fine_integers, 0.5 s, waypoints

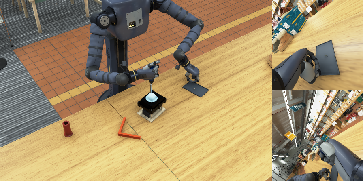R 527 -141 325, -24 96 12, 97 22 13, 0, tips 68 94 79, 21 38 76, 6 30 66, -11 29 65, -28 40 74. L 533 172 21, 3 2 -100, -85 -53 -4, 0, tips 18 -40 106, 19 -53 107, 6 -44 66, -10 -42 59, -22 -40 54. Base. Camera 1607 -1094 1415, -60 44 -67, 60 80 -1
52698,-14118,32454,-8854,-12927,-11756,0,6768,9399,7914,2122,3771,7584,551,2980,6611,-1069,2865,6515,-2803,4041,7438,53324,17157,2053,-27234,15032,-271,0,1760,-4032,10569,1896,-5334,10726,634,-4418,6607,-981,-4182,5900,-2153,-4038,5362,0,0,0

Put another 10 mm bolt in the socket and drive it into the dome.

52683,-14115,32497,-8885,-12976,-11739,0,6380,9600,7970,2124,3764,7138,544,3104,6031,-1080,2986,6034,-2825,4066,7235,53232,17343,689,-27330,14863,-251,0,1766,-4191,10509,1895,-5043,10535,631,-4427,6610,-987,-4200,5897,-2090,-4008,5362,1,0,1
